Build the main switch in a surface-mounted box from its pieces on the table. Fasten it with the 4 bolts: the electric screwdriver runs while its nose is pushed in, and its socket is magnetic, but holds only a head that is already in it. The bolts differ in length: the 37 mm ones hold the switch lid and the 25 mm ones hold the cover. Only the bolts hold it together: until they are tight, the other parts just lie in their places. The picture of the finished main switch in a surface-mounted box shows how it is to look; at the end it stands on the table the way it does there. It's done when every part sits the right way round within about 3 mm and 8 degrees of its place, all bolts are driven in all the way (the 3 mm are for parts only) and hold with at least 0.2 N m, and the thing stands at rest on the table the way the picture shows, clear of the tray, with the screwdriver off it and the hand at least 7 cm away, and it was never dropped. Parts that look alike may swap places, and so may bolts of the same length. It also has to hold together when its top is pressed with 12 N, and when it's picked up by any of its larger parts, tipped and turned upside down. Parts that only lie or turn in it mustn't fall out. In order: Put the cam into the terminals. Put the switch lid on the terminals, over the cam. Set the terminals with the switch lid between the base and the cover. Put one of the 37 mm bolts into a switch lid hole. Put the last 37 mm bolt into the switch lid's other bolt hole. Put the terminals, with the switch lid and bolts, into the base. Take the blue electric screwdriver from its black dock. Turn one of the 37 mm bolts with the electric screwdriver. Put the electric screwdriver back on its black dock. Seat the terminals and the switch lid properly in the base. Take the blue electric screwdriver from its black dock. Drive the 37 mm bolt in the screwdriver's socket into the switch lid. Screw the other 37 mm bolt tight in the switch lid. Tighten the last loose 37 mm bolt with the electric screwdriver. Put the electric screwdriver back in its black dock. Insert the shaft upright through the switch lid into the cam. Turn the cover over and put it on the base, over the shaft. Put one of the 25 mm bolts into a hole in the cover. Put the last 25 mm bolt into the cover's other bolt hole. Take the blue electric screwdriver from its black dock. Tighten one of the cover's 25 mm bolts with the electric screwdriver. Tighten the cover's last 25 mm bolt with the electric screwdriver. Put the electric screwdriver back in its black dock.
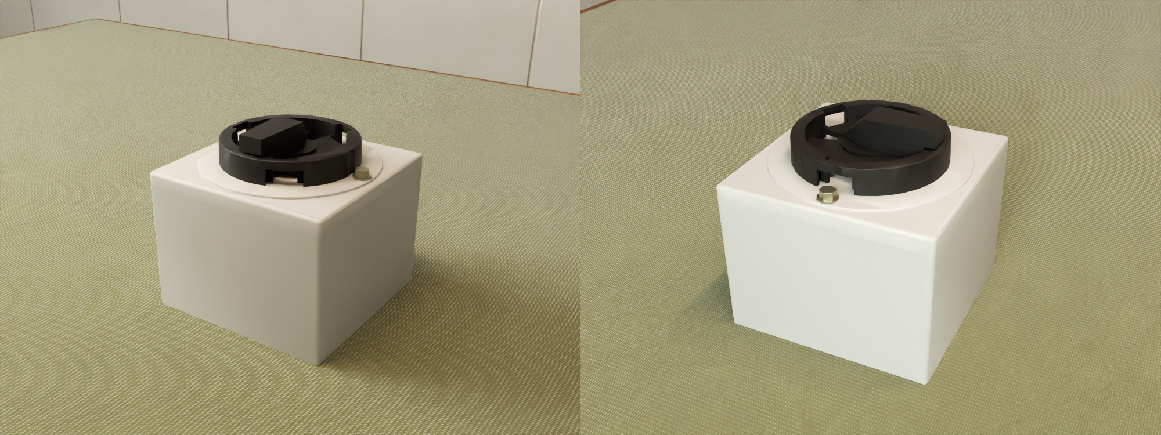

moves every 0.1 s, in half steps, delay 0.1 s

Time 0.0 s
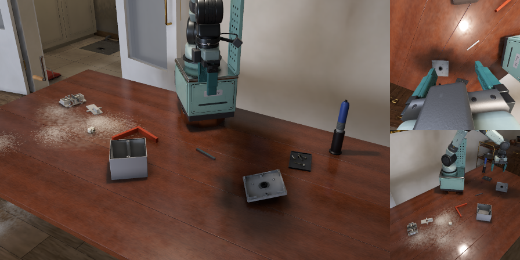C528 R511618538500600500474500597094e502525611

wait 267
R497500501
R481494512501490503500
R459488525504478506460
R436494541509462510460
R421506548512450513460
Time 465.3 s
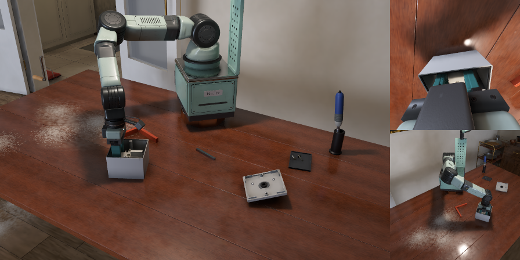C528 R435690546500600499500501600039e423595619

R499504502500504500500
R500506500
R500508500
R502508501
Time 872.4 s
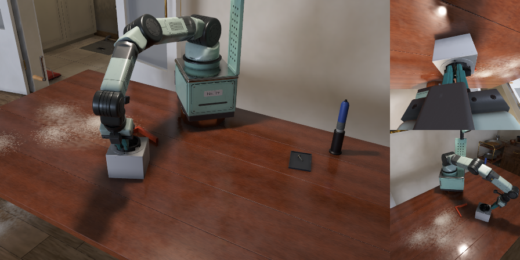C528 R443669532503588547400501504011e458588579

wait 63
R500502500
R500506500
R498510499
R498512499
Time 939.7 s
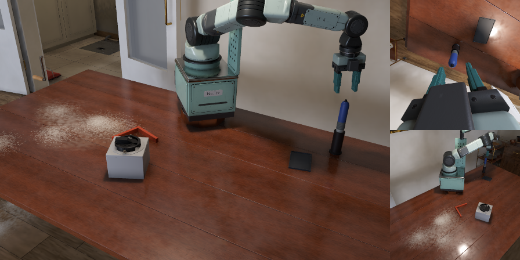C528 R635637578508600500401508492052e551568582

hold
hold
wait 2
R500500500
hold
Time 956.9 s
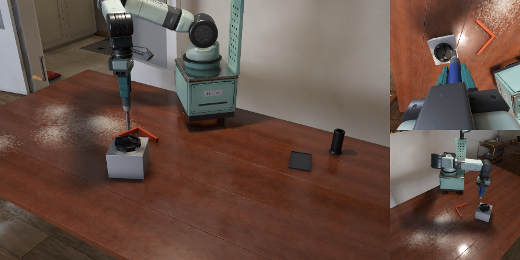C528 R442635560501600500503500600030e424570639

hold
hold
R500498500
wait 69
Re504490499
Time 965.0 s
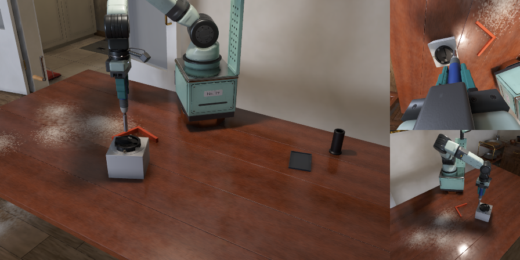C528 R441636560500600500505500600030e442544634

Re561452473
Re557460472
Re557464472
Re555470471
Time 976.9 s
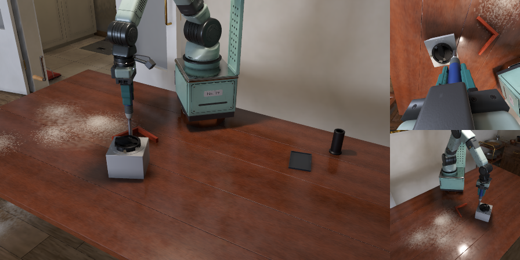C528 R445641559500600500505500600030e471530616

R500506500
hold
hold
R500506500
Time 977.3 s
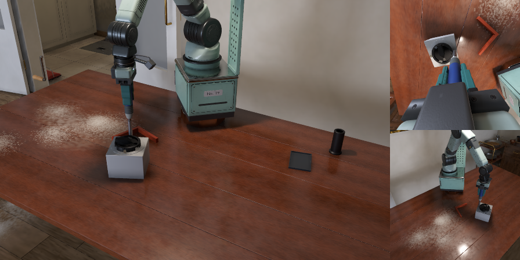C528 R445642559500600500505500600030e471530616

hold
hold
R497506501
hold
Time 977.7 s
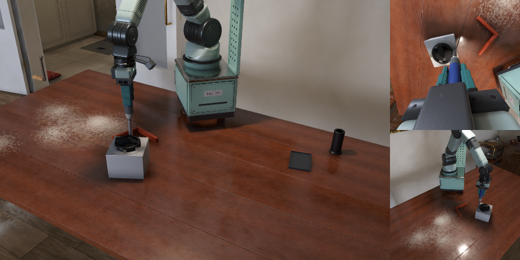C528 R445642559500600500505500600030e471530616

hold
R500506500
hold
hold
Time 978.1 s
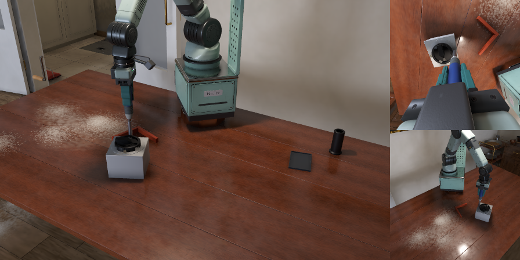C528 R445642559501600500505500600030e471531616

Re515500488
hold
hold
hold
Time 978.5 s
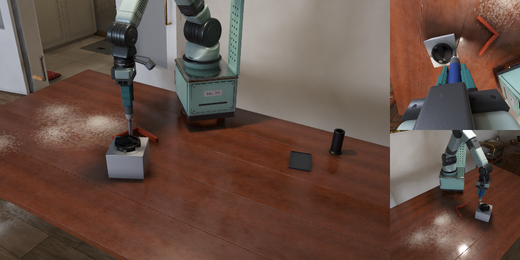C528 R445642559501600500505500600030e473530615

R500510500
R500516500
R500516500
R499516502
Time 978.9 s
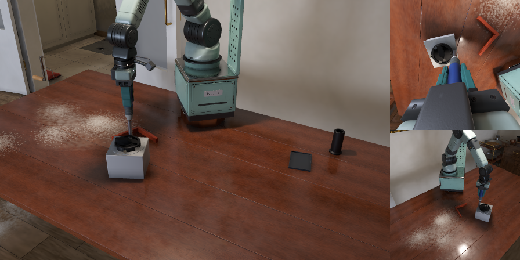C528 R445643559501600500505499600030e473531614

R499518502
hold
R500520500
hold
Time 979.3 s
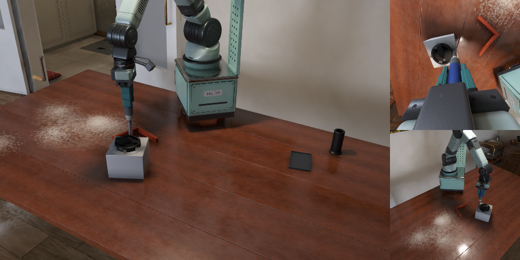C528 R445643559501600501505499600030e472531614

hold
R499520502
hold
R499520502
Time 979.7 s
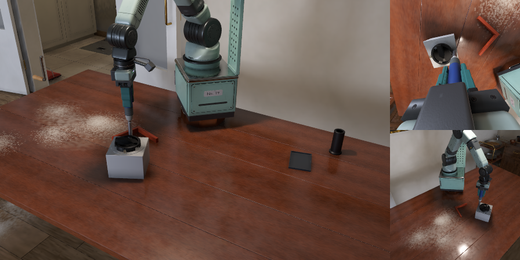C528 R445643559501600501505499600030e472531614

hold
R499520502
hold
hold
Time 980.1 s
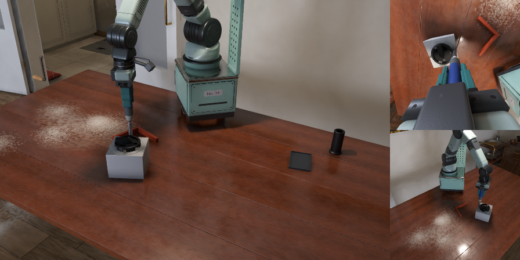C528 R445643559501600500504499600030e472531614

hold
R502522501
hold
hold
R499520502
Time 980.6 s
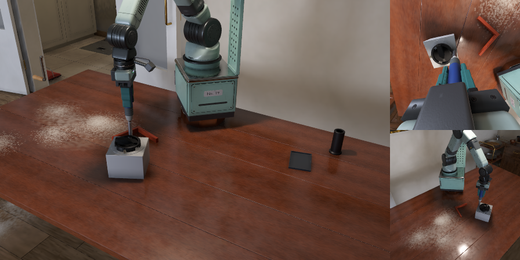C528 R445643559501600501505499600030e472531614

hold
hold
hold
Re514506480
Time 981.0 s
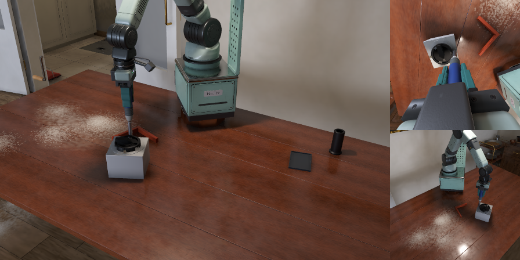C528 R445643559501600500505499600030e472531614

R502508501
R502468501
R502436501
R500448500
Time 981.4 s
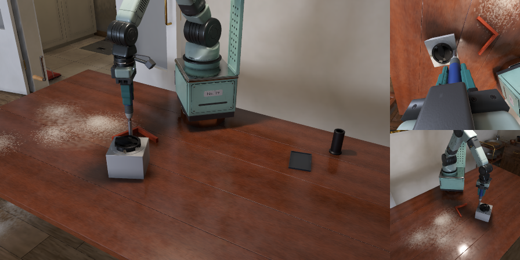C528 R445637560500600500505500600030e477528615

hold
R500498500
hold
hold
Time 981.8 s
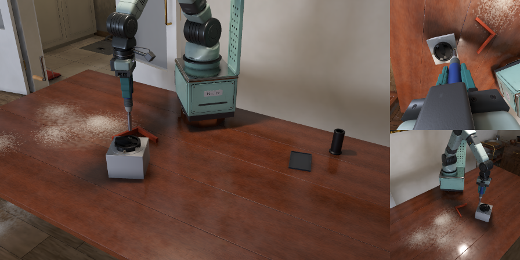C528 R445635559500600500505500600030e478527616

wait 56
R501496498
R499484491
R497474480
R493472461
R492480446
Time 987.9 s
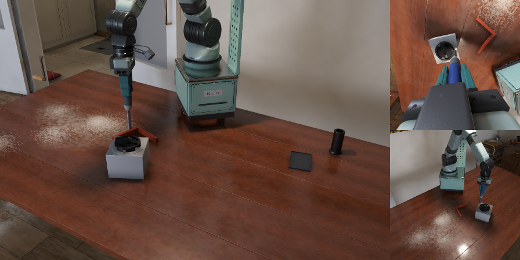C528 R444632557500600500505500600030e478528615

R488490428
R487500419
R488512423500498500500
R489520438
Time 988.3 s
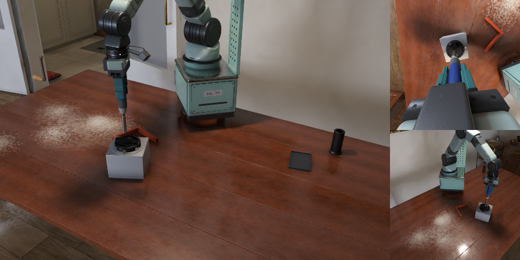C528 R442630542500600501505499600030e474536605

R492526459
R494528475
R498518489
R499506496
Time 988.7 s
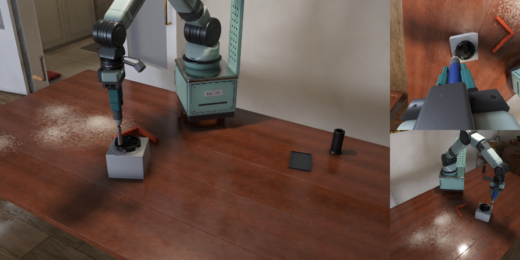C528 R440636534500600500504500600030e472541599

hold
hold
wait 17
R503500499
R506500500
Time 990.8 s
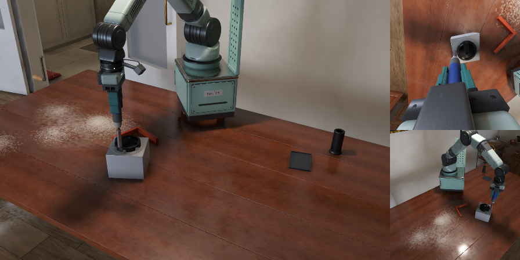C528 R440636534500600500504500600030e472541599

R509502499
R509502499
R510504497
R509504499
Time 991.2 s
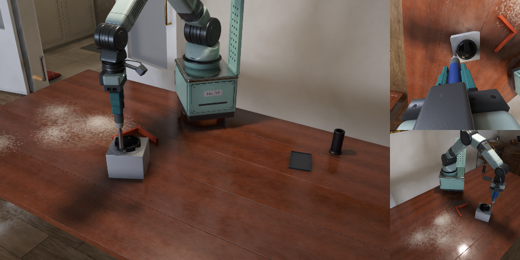C528 R442637533500600500504500600030e473541599

R507504498
R504504499
R502506501
R501508503
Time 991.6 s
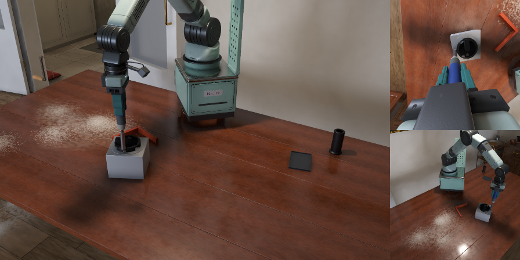C528 R443638533500600500504500600030e473541599

hold
R500502500
hold
hold
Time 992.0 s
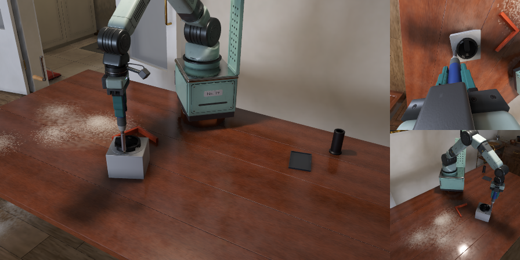C528 R444639533500600500504500600030e473541598

hold
hold
hold
R503498499
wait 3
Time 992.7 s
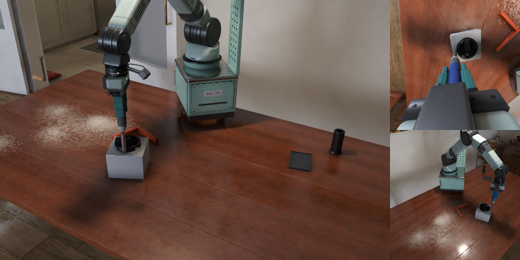C528 R444639533500600500504500600030e473541598

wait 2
R500500500
R500504500
R500508500
R500508500
R500510500
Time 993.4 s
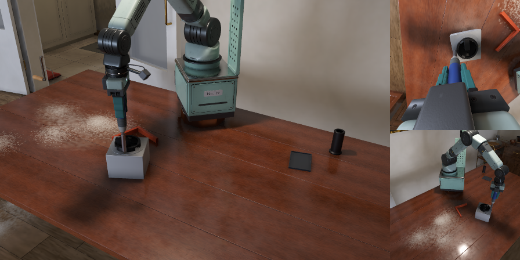C528 R444640533500600500504500600030e473542598

hold
hold
hold
R503508499499500497500
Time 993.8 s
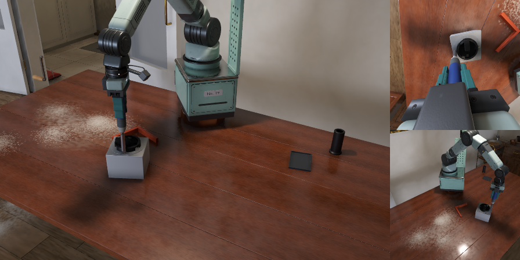C528 R444640533500600501504499600030e473542598

hold
R502508501
R503508499
hold
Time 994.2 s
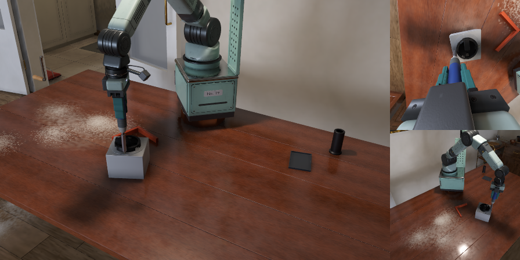C528 R444641533501600501504499600030e473542598

R501508498
hold
hold
R500504500
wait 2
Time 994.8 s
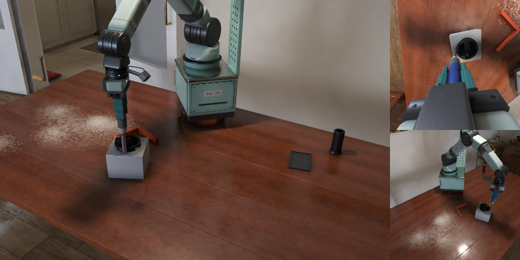C528 R444641533501600501504499600030e473542598

Re508500495
hold
hold
hold
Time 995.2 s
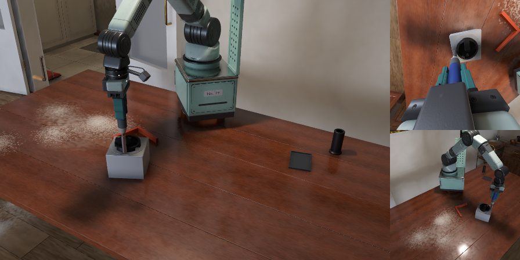C528 R444641533501600501504499600030e474542597

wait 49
R501506498
R501508498
hold
R500506500
hold
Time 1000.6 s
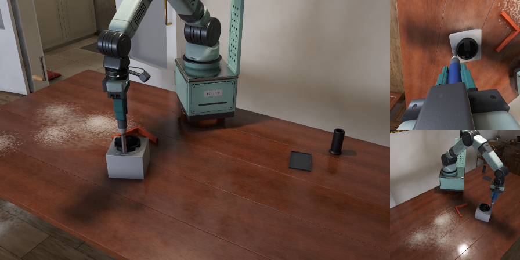C528 R444641533501600501504499600030e474542597

R500508500
hold
hold
hold
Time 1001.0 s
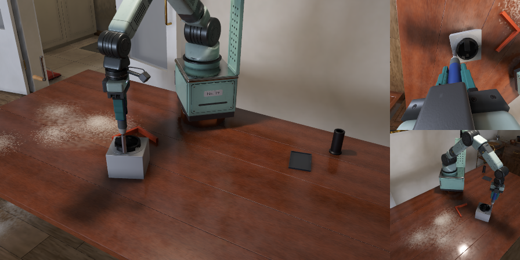C528 R444642533501600501504499600030e474542597

hold
R501508498
hold
hold
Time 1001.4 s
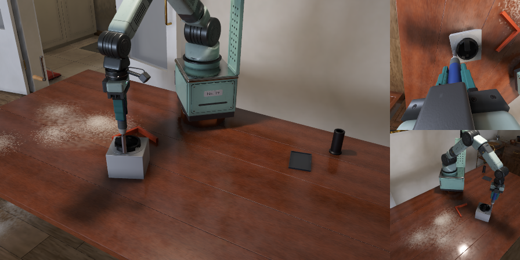C528 R444642533501600501504499600030e474542597

hold
hold
hold
Re505500498
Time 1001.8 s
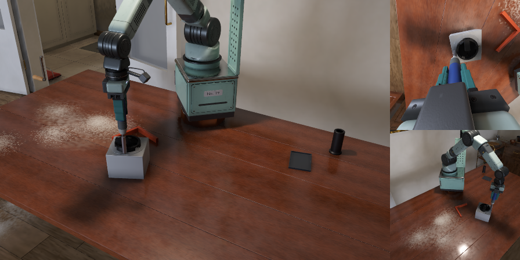C528 R444642533501600501504499600030e474543596

hold
hold
R500506500
R500512500
